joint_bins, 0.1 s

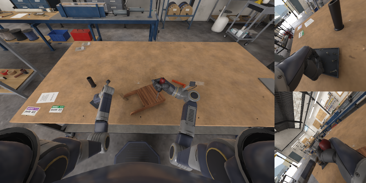R joints 6 8 14 95 90 -85 11, 437 -80 282, -23 97 3, 97 23 6, 0, tips 35 65 102, 20 38 68, 6 37 68, -9 32 64, -22 31 61. L joints -10 19 11 72 -40 -84 92, 500 307 -3, 11 0 -99, -3 -100 0, 0, tips 18 -40 105, 19 -54 106, 6 -44 66, -10 -40 59, -22 -41 53. Torso joints 608. Base. Head 0 55. Camera 105 -1 698, 57 0 -82, 0 -100 0

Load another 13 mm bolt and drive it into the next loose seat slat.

128 128 128 128 128 128 128 0 128 128 128 128 128 128 128 128 128 128 128 128 128 128 128 128 128 128 128 128 128 128 0 128 128 128 128 128 128 128 128 128 128 128 127 128 128 128 128 128 128 128 128 128
